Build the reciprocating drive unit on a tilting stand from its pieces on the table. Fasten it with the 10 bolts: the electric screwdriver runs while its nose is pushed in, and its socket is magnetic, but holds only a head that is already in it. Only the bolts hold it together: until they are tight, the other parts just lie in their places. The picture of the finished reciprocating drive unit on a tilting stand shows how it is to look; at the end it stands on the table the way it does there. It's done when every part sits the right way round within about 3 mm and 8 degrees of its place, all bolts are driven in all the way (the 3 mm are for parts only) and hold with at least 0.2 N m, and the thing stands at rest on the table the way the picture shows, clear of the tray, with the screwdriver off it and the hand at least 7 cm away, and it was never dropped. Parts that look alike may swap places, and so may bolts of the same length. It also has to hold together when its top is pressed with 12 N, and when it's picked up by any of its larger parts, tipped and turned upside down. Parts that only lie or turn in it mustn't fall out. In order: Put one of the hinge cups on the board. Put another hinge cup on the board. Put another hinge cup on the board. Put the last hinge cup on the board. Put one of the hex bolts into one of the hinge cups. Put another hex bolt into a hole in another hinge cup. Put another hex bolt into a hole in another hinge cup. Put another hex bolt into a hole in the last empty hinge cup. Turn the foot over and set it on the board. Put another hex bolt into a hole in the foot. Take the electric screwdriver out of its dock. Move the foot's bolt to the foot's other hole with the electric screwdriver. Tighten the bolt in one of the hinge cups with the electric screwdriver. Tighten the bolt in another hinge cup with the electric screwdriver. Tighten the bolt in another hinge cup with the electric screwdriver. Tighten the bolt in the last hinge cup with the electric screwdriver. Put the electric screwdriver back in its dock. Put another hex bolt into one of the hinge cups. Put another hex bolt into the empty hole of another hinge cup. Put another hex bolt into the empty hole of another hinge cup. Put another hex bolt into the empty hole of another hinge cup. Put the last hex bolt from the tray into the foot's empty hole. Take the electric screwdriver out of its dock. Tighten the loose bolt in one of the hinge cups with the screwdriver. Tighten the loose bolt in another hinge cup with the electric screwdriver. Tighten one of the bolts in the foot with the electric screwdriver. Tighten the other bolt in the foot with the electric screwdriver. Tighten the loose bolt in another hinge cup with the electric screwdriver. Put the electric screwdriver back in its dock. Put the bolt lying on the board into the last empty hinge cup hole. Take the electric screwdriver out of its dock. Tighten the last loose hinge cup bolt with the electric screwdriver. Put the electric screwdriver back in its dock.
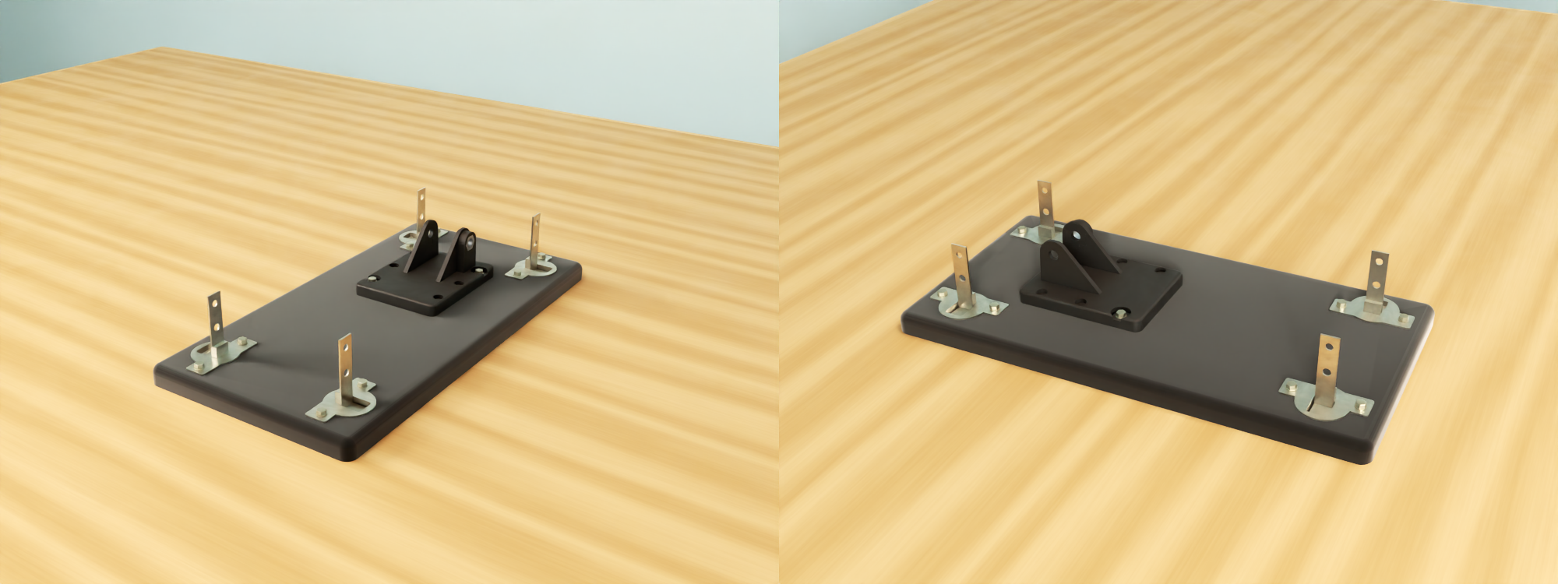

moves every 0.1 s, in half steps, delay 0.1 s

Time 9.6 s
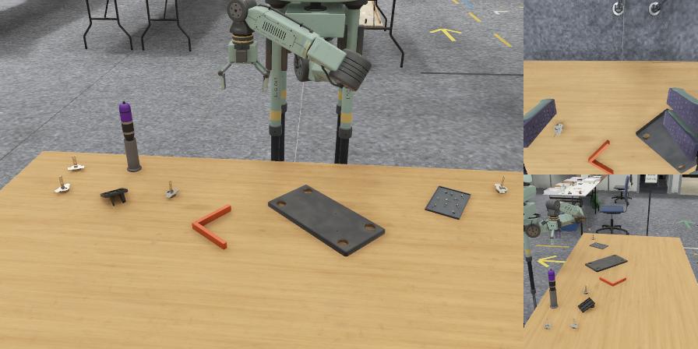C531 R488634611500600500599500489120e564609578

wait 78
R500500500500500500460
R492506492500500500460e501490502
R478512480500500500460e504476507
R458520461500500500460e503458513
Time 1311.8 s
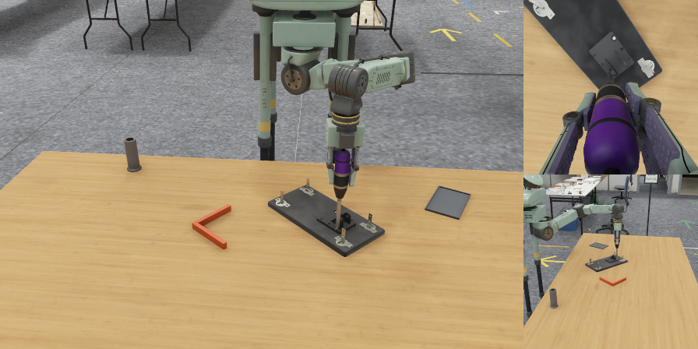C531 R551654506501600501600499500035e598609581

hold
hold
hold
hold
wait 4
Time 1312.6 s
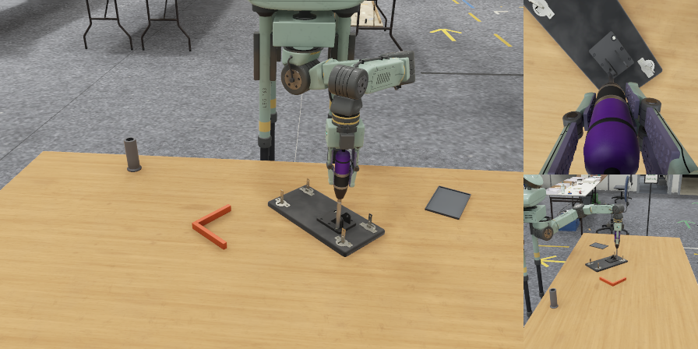C531 R551654506501600501600499500035e598609581

hold
R498496500
hold
R498498500
R498500501
R500502502
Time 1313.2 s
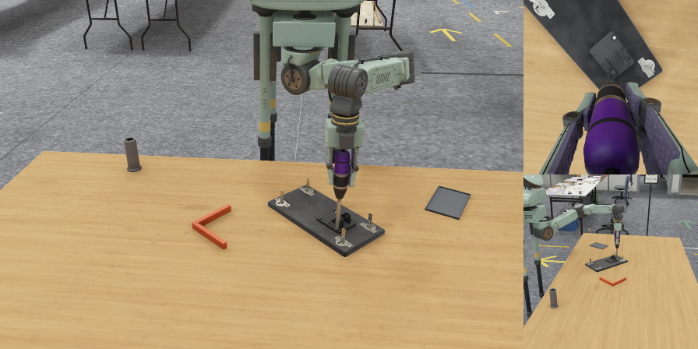C531 R550654506501600501600499500035e598609581

R500504502
R500506500
R500510500
R498510500
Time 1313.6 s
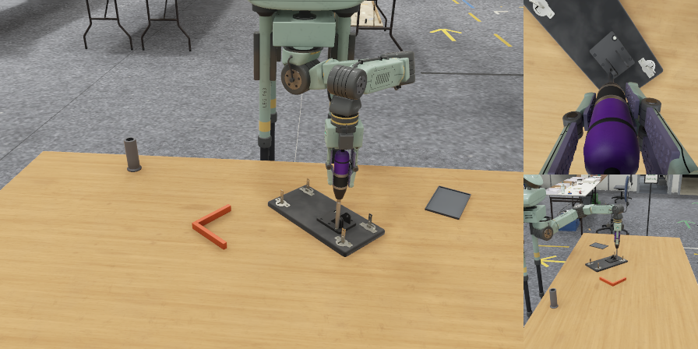C531 R550654507501600500600499500035e598609581

R498510500
hold
hold
R500506500
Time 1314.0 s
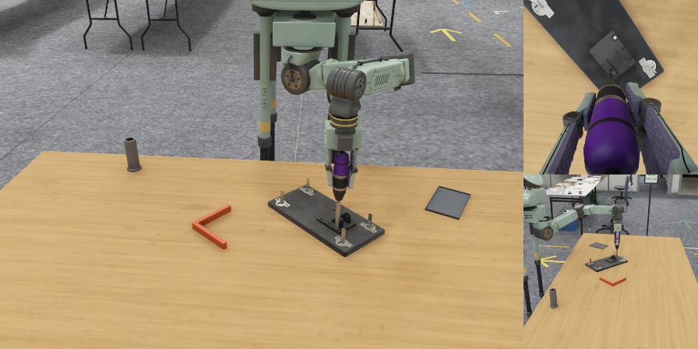C531 R550655507501600500600499500035e598609581

hold
hold
hold
R500502500
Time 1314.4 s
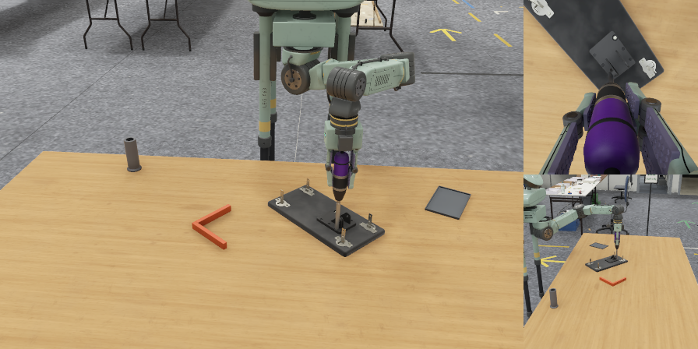C531 R550655507501600500600499500035e598610581

R500500500
R498498500
R498498500
hold
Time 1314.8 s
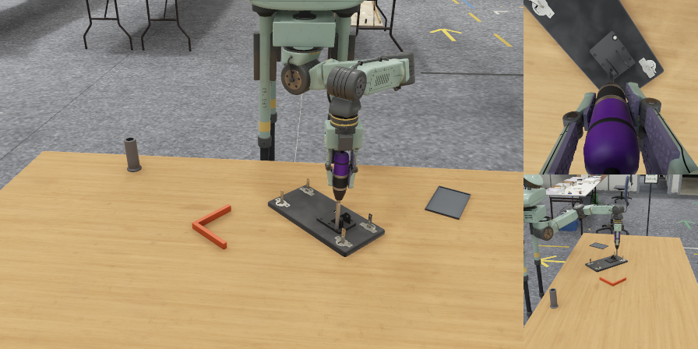C531 R550655506501600501600499500035e598609581

R500498502
hold
hold
hold
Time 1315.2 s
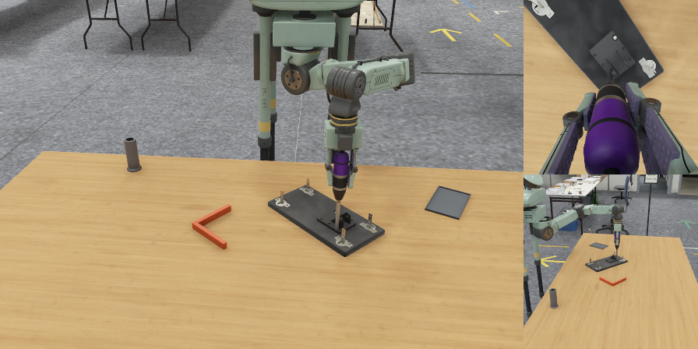C531 R550655507501600500600499500035e598609581

hold
hold
hold
hold
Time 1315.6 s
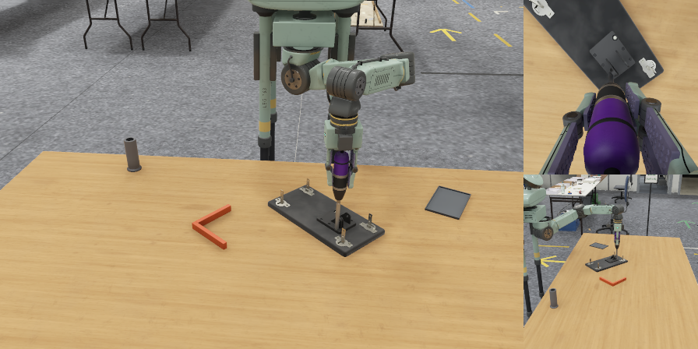C531 R550655507501600500600499500035e598609581

hold
hold
R500500500
R500502500
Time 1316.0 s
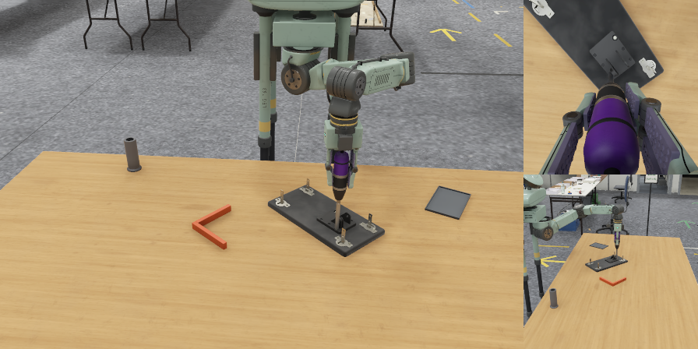C531 R550655507501600500600499500035e598609581

R500502500502506500500e498498501
R500502500502522500500
R500504500500534500500
R500504500500538500500
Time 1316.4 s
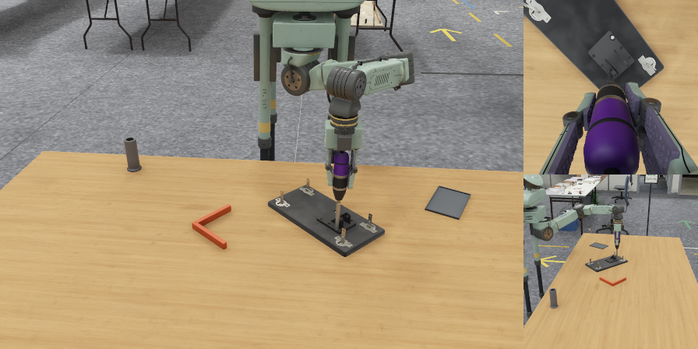C531 R550655507502600500599499483035e598610581

R500504500500538500500
R500504498502538500500e502504499
R500504498500538500500
R500502500500538500500
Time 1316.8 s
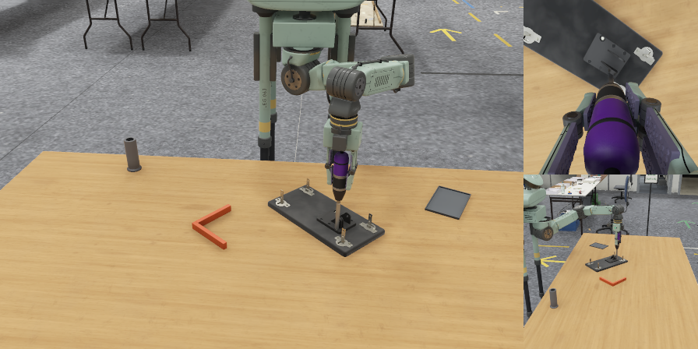C531 R550655506502600501592499461035e598611580

R500504500500538502500
R500502498500538502500
R500502498500540502500e501506502
R500502500500540500500
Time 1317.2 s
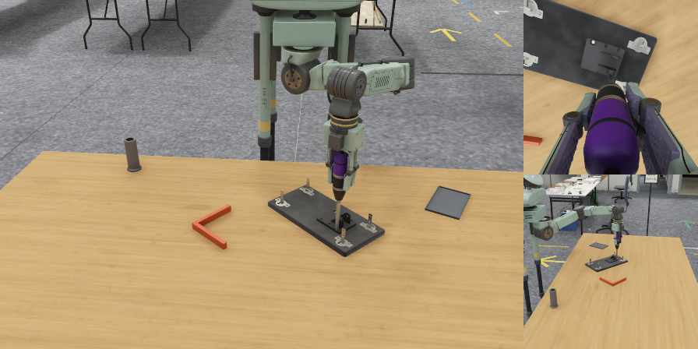C531 R550655506501600500578499437035e598612580

R500502500500538500500
R500502500500538500500
R500504498500538502500
R500504498500538502500e504506501
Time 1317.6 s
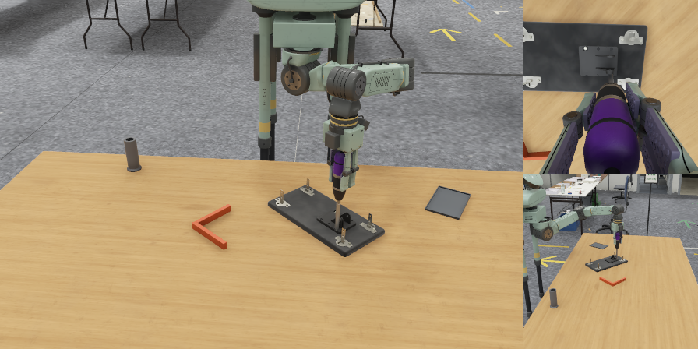C531 R550655506501600500559499419035e598614580

R500502498500540502500
R500502500498540500500
hold
R500504500500496502500
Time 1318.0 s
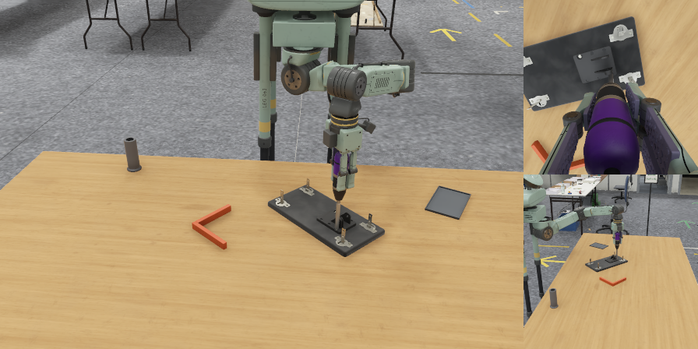C531 R550655507502600500537499407035e599614580

R500504498500472502500
R500502500500464500500e501492504
R500502500500462500500
R500502500500460500500
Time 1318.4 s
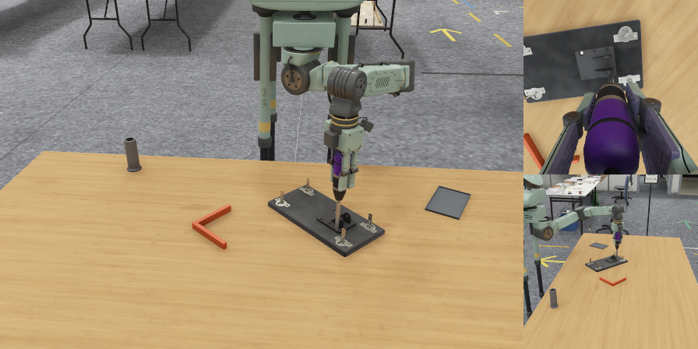C531 R550655507501600500556499417035e599613580

R500504498500460500500
R500502498500460500500
R500502500500460500500e499492504
R500502500498462500500
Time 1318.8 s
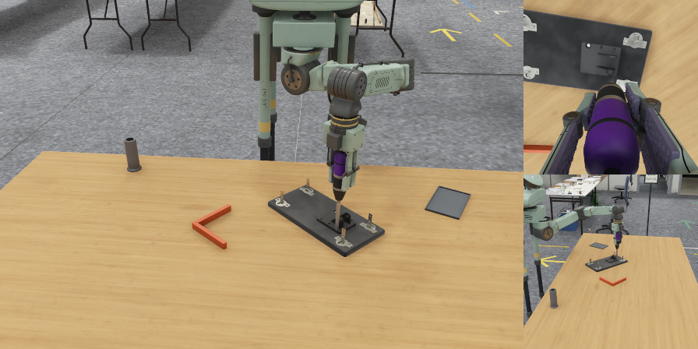C531 R550655506501600500579499439035e598612580

R498502500498462500500
R499502498500462500500
R500502498500462500500
R500502498500460500500e501492502
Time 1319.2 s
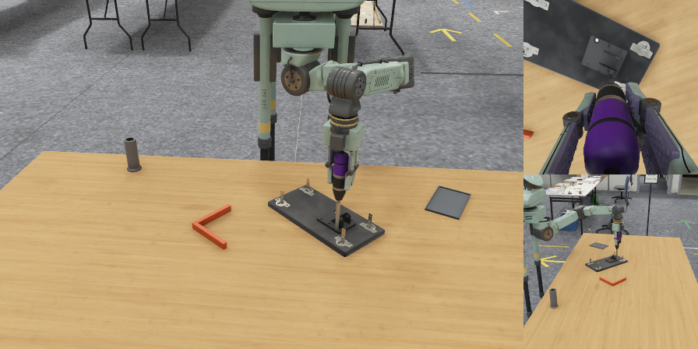C531 R550655506501600501593499462035e598611580

R500502498500460500500
R500502498500462500500
R500504498498462500500
R500502500498462500500e501492504
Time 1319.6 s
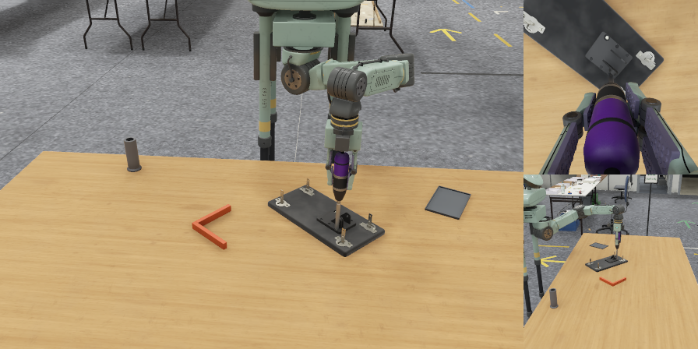C531 R550655506501600501599499485035e598610580

R500502500498468500500
hold
R500502500500494500500
hold
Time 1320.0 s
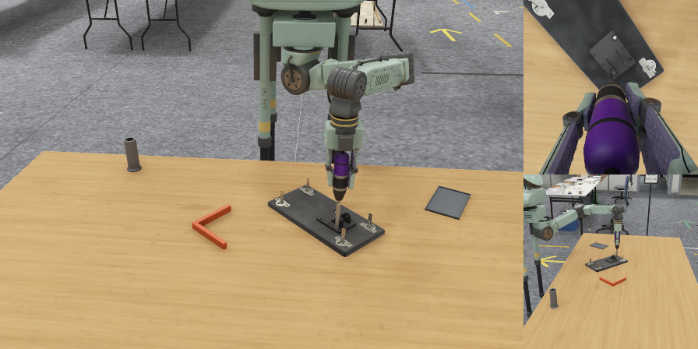C531 R550655506501600501600499500035e598609581

hold
hold
hold
hold
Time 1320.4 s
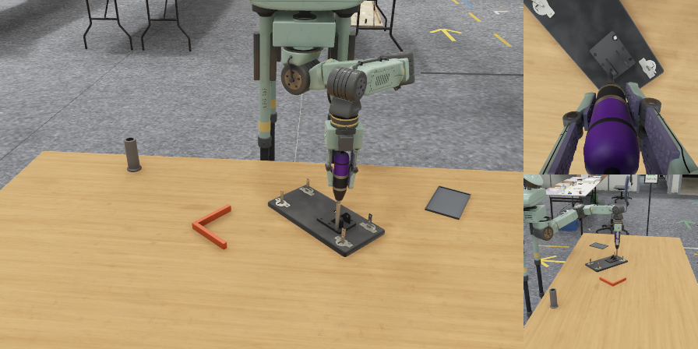C531 R550655506501600501600499500035e598609581

hold
hold
hold
hold
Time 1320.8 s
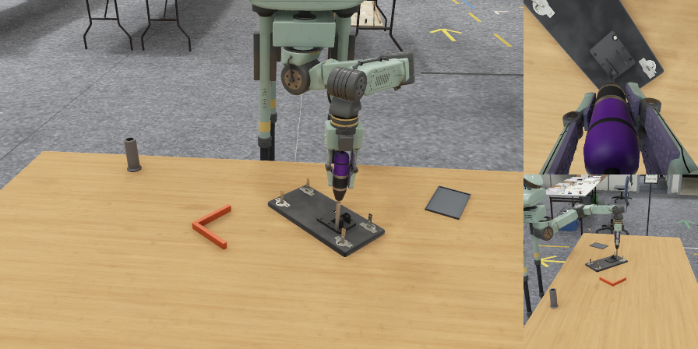C531 R550655506501600501600499500035e598609581

hold
hold
hold
hold
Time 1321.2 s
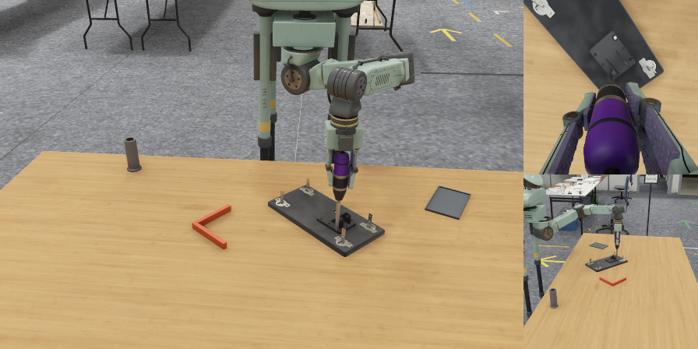C531 R550655506501600501600499500035e598609581

hold
hold
hold
hold
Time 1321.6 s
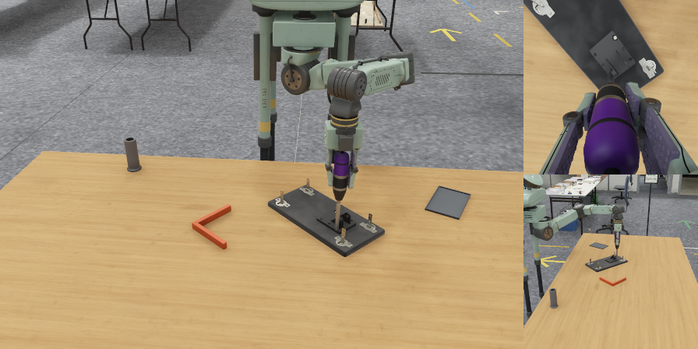C531 R550655506501600501600499500035e598609581

hold
hold
hold
hold
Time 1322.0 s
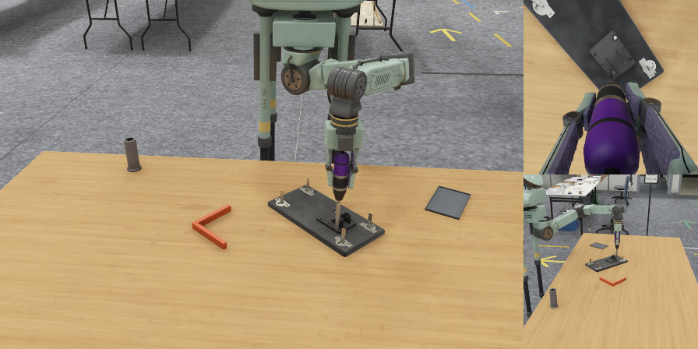C531 R550655506501600501600499500035e598609581

hold
hold
hold
hold
